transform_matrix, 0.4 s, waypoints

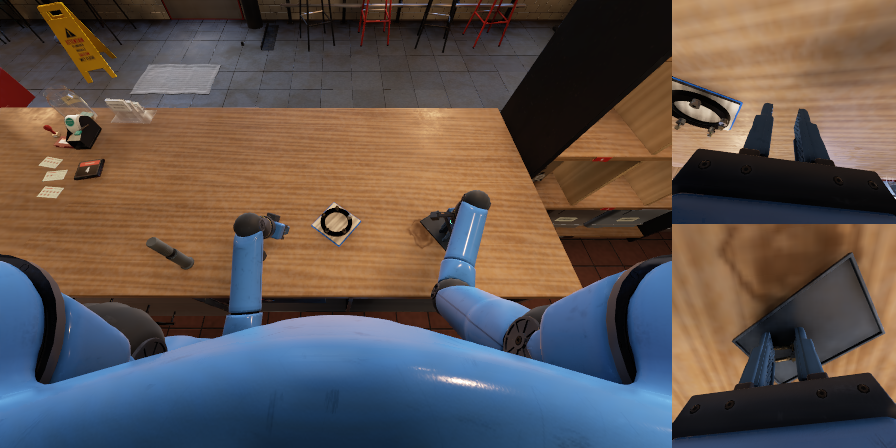R 489 -414 15, 0 0 -100, 99 10 0, 27. L 485 195 75, 43 -16 -89, 34 94 0, 28. Base. Head 0 62. Camera 95 0 846, 47 0 -88, 0 -100 0
right matrix: -0.103 0.995 -0.001 0.489 0.995 0.103 0.003 -0.414 0.003 0.000 -1.000 0.015; gripper: 0.027
left matrix: -0.837 0.344 0.426 0.485 0.305 0.939 -0.159 0.195 -0.455 -0.003 -0.891 0.075; gripper: 0.028
base: 0.000 0.000 0.000
head: 0.001 1.083

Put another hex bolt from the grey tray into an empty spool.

right matrix: -0.155 0.988 0.000 0.490 0.988 0.155 0.003 -0.405 0.003 0.000 -1.000 0.021; gripper: 0.024
head: 0.002 1.085
